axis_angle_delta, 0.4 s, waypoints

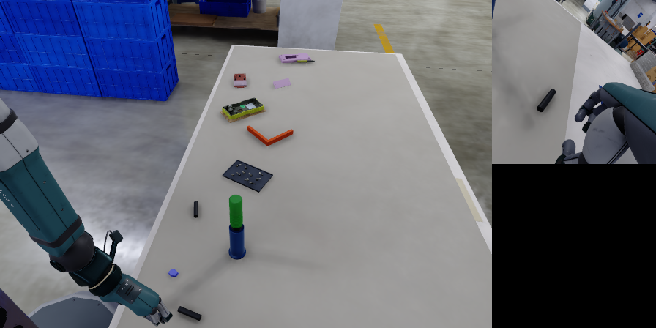R -41 -475 815, 4 -1 -100, -30 -95 0, 19, tips 16 23 106, 17 71 108, 6 44 74. Base. Camera -341 -731 1551, 74 10 -66, 14 -99 0

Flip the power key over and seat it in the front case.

position: 0.0 0.0 0.0; rotation: -0.17 -0.11 0.98 0.6; gripper: 1.9; thumb: 0.0 0.0 0.0; index: 0.0 0.1 0.0; middle: 0.0 0.0 0.0
base: 3.1 0.0 0.0
